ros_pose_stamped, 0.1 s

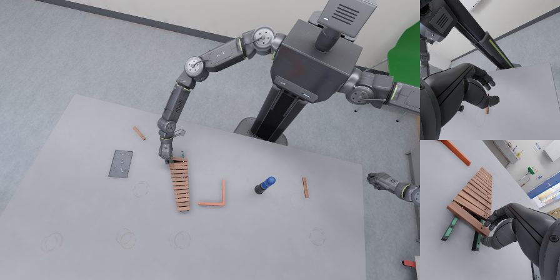R 597 -364 32, 3 2 -100, 90 44 3, 21, tips 13 22 104, 20 55 105, 6 55 105, -8 36 47, -18 35 43. L 253 496 230, 0 1 -100, 55 83 1, 21, tips 12 -22 105, 20 -56 105, 5 -56 105, -8 -34 56, -18 -33 50. Base. Camera 831 -33 1137, -36 -17 -92, -53 84 5
right_pose: {position: {x: 0.5974, y: -0.3641, z: 0.0317}, orientation: {x: 0.527, y: 0.850, z: 0.015, w: 0.006}}
right_gripper: {position: 0.0206}
right_thumb: {thumb_x: 0.0129, thumb_y: 0.0220, thumb_z: 0.1041}
right_index: {index_x: 0.0202, index_y: 0.0553, index_z: 0.1052}
right_middle: {middle_x: 0.0058, middle_y: 0.0551, middle_z: 0.1052}
right_ring: {ring_x: -0.0081, ring_y: 0.0359, ring_z: 0.0469}
right_little: {little_x: -0.0180, little_y: 0.0351, little_z: 0.0425}
left_pose: {position: {x: 0.2535, y: 0.4958, z: 0.2296}, orientation: {x: -0.287, y: -0.958, z: -0.005, w: 0.000}}
left_gripper: {position: 0.0212}
left_thumb: {thumb_x: 0.0122, thumb_y: -0.0223, thumb_z: 0.1048}
left_index: {index_x: 0.0198, index_y: -0.0560, index_z: 0.1049}
left_middle: {middle_x: 0.0048, middle_y: -0.0562, middle_z: 0.1052}
left_ring: {ring_x: -0.0083, ring_y: -0.0338, ring_z: 0.0555}
left_little: {little_x: -0.0179, little_y: -0.0329, little_z: 0.0500}
base: {forward: 0.0000, left: 0.0000, turn_left: 0.000}

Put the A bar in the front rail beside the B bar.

right_pose: {position: {x: 0.5985, y: -0.3682, z: 0.0320}, orientation: {x: 0.592, y: 0.806, z: 0.007, w: 0.001}}
right_gripper: {position: 0.0208}
right_thumb: {thumb_x: 0.0126, thumb_y: 0.0224, thumb_z: 0.1041}
right_index: {index_x: 0.0202, index_y: 0.0563, index_z: 0.1052}
right_middle: {middle_x: 0.0058, middle_y: 0.0561, middle_z: 0.1052}
right_ring: {ring_x: -0.0081, ring_y: 0.0339, ring_z: 0.0489}
right_little: {little_x: -0.0180, little_y: 0.0340, little_z: 0.0435}
left_pose: {position: {x: 0.2535, y: 0.4957, z: 0.2296}, orientation: {x: -0.287, y: -0.958, z: -0.003, w: 0.001}}
left_gripper: {position: 0.0211}
left_thumb: {thumb_x: 0.0124, thumb_y: -0.0223, thumb_z: 0.1048}
left_middle: {middle_x: 0.0048, middle_y: -0.0566, middle_z: 0.1049}
left_ring: {ring_x: -0.0083, ring_y: -0.0336, ring_z: 0.0548}
left_little: {little_x: -0.0179, little_y: -0.0331, little_z: 0.0493}
